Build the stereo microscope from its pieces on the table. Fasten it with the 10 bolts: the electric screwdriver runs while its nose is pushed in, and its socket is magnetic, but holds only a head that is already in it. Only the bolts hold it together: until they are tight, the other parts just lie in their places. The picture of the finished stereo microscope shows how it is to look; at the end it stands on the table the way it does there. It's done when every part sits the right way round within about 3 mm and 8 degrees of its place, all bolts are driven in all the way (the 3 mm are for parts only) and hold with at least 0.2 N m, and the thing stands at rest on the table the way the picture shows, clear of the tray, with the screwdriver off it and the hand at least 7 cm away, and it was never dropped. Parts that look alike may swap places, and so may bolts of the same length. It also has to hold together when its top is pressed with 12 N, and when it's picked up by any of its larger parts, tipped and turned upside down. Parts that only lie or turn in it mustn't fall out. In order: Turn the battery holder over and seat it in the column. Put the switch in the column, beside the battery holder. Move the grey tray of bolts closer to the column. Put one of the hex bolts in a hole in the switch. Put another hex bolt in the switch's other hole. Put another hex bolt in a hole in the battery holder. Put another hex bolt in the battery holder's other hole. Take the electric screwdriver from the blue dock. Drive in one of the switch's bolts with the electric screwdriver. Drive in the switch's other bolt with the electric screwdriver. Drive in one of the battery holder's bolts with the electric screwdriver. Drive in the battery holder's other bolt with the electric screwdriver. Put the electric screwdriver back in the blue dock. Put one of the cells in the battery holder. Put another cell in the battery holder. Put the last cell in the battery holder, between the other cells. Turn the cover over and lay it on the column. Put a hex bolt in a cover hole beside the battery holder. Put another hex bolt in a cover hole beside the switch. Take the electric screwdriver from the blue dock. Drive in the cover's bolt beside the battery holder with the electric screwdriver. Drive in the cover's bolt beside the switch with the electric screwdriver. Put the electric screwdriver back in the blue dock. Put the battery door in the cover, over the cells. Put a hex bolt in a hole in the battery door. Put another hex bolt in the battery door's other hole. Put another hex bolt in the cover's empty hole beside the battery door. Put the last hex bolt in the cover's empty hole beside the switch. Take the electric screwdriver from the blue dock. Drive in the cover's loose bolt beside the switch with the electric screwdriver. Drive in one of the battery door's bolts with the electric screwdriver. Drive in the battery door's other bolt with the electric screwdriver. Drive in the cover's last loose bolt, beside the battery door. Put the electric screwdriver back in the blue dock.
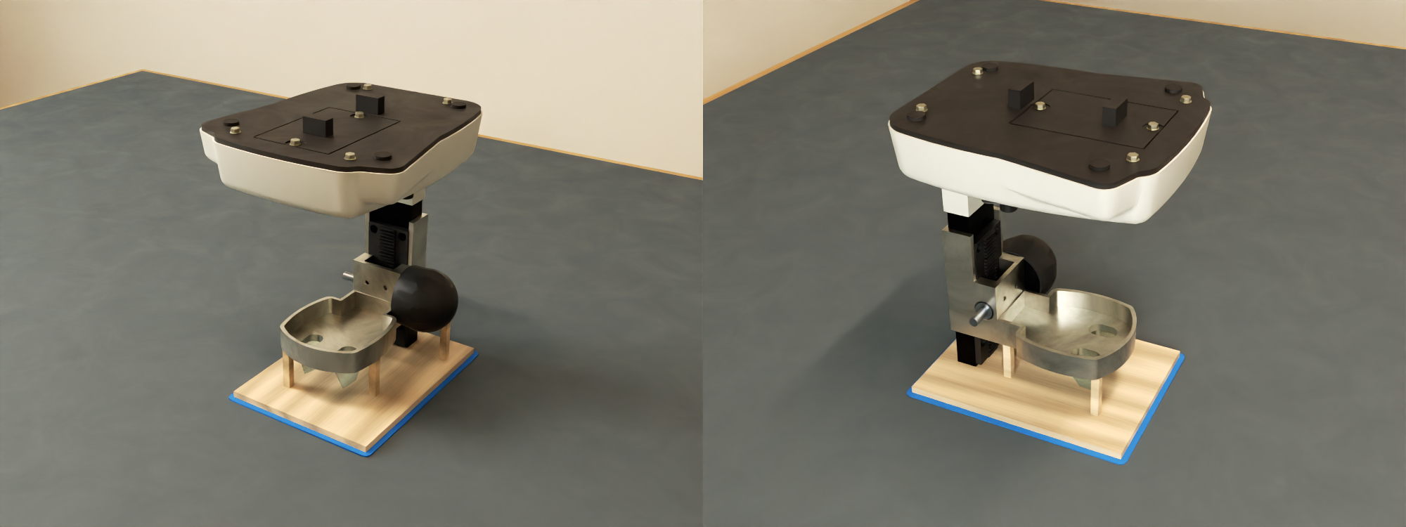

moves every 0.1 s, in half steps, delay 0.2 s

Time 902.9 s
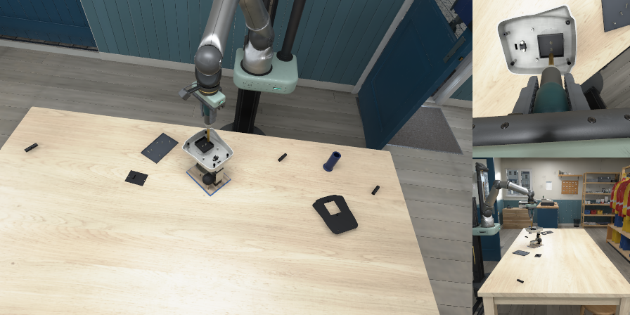C555 R491675409500600499428501570034e511595495

hold
hold
hold
hold
hold
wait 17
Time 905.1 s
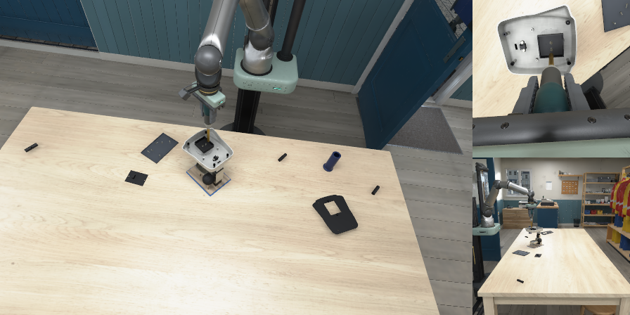C555 R491675409500600499428501570034e511595495

hold
hold
hold
hold
hold
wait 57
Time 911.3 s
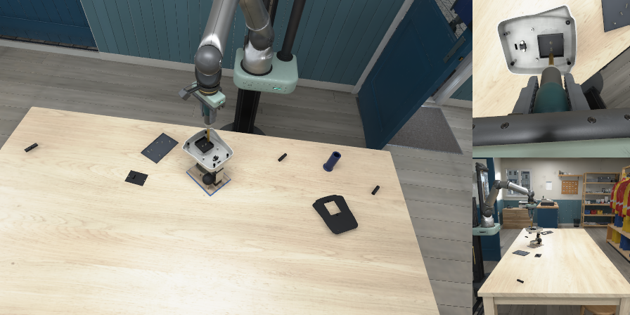C555 R491675409500600499428501570034e511595495

hold
hold
hold
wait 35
R496498498
R494500494
